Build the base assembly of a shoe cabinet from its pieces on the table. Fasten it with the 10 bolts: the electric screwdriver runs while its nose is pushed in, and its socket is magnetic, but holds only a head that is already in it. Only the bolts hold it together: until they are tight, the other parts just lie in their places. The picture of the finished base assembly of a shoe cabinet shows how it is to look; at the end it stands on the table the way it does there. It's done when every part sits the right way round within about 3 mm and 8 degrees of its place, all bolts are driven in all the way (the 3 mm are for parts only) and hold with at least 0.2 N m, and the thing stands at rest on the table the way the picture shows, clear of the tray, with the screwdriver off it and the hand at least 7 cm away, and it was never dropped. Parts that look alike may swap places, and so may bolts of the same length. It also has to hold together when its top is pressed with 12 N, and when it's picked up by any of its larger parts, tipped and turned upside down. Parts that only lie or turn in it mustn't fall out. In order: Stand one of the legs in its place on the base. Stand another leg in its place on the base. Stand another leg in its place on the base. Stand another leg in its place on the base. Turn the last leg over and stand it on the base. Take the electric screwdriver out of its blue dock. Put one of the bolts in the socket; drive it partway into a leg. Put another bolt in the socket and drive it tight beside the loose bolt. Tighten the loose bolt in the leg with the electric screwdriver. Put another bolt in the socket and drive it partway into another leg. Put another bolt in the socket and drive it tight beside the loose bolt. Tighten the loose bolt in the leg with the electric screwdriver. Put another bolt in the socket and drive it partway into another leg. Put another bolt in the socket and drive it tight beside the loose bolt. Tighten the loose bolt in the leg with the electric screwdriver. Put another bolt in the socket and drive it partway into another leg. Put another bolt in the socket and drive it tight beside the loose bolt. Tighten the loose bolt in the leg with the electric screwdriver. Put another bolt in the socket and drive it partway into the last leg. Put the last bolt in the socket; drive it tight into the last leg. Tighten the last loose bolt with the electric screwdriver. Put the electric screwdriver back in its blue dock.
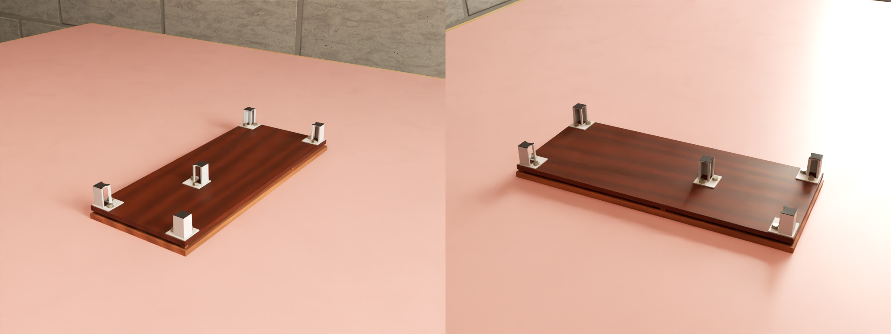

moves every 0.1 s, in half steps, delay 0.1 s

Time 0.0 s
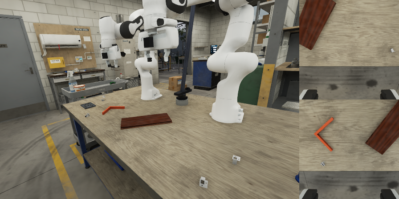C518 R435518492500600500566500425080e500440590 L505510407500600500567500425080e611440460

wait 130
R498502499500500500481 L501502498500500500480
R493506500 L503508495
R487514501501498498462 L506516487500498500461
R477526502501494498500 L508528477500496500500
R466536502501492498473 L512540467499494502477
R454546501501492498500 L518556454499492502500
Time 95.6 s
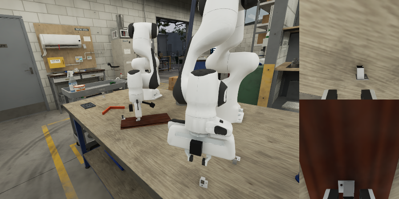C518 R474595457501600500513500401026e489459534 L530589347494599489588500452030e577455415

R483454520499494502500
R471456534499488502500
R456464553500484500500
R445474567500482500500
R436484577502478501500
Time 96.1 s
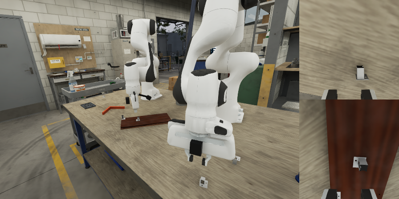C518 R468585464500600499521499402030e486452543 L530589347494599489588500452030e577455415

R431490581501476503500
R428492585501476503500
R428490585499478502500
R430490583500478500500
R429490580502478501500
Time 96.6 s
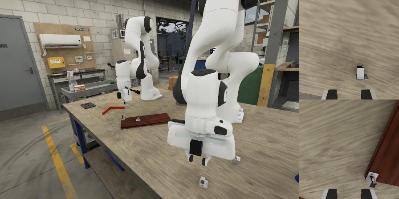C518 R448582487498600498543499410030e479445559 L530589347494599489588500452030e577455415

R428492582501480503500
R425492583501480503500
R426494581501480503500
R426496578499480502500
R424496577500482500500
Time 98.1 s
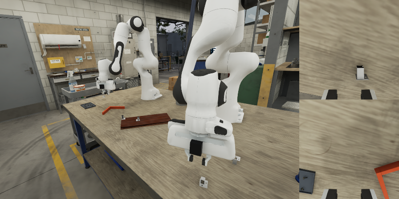C518 R398578553497600494585499447030e469441582 L530589347494599489588500452030e577455415

R461502604500480500500
R459502604500480500500
R456504605499480502500
R456506605499480502500
R457506603502480501500
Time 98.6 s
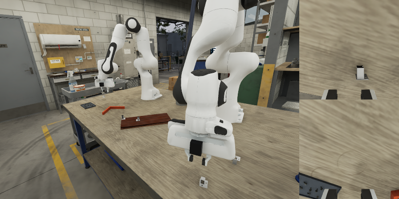C518 R387579583497600491594500466030e462443582 L530589347494599489588500452030e577455415

R456508600502478501500
R456510600499476502500e444524483
R456510600499476502500
R457508596499478502500
R461514587497480501500
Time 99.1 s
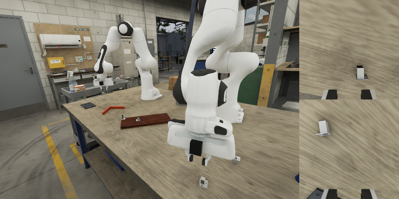C518 R375581610499600490599500487030e448450580 L530589347494599489588500452030e577455415

R467522574496484500500
R477526554494488501500
R486526536494494501500
R494522517496498502500
R500518504496500502500
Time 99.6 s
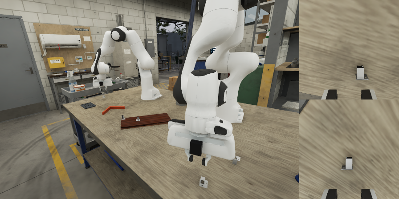C518 R368587625500599486600500499030e437457583 L530589347494599489588500452030e577455415

R500508500
R502504501500500500500
hold
R500500500
hold
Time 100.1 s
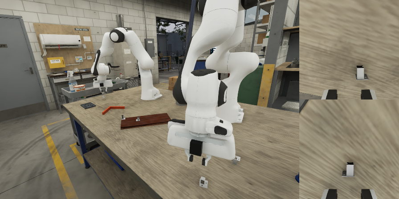C518 R368589625500599485600500499030e436457583 L530589347494599489588500452030e577455415

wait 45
R500504500496500500500
R501512498488500500500
R501522498478502500500
R500528496468502501500
R501534498464502500500
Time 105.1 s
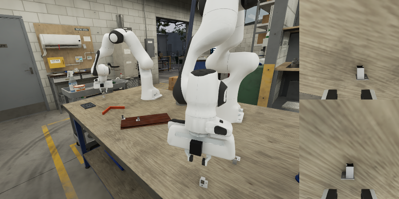C518 R369592625500597474600500499030e434459586 L530589347494599489588500452030e577455415

R504540498463502502500
R504538498470502502500
R501530498480502501500
R499520497487502501500
R500512500
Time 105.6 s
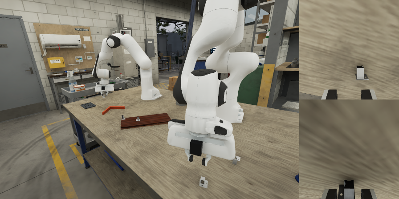C518 R369601624499587451600500498030e427467595 L530589347494599489588500452030e577455415

R500506500
R499504497
hold
hold
hold
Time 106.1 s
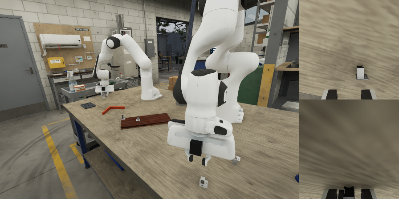C518 R369603624498586450600500497030e426468596 L530589347494599489588500452030e577455415

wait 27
R500500500500500500496
hold
R500500500500500500496
hold
R500500500500500500496
hold
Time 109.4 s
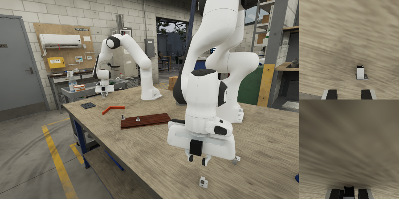C518 R369603624498586450600500497019e426468596 L530589347494599489588500452030e577455415

R500500500500500500496
hold
R500500500500500500496
hold
R500500500501500498497
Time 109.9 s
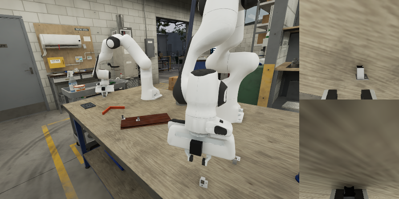C518 R369603624498586450600500497012e426468596 L530589347494599489588500452030e577455415

hold
hold
R502496501502500501500
R502490501504502500500
R499484502512512500500
